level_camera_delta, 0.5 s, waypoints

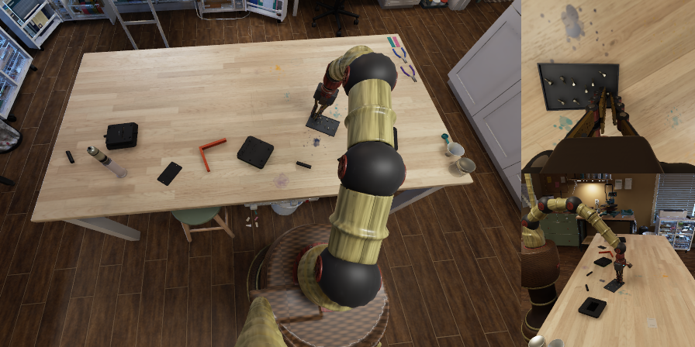R 270 930 743, -9 100 3, -92 -10 38, 8. Base. Camera 954, 0 91 41, 100 0 0

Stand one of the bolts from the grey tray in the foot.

R468456487500534499497
